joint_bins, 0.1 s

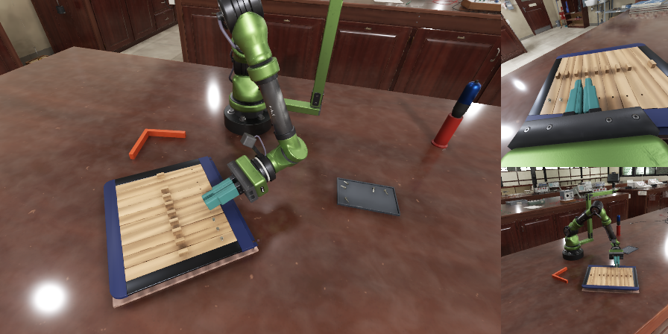R joints -9 49 28 122 -141 108 -53, 429 43 62, 68 -67 -29, -70 -71 1, 6. Camera 785 231 508, -72 -20 -66, -29 96 2

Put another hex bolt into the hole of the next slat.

128 129 128 127 128 128 128 0
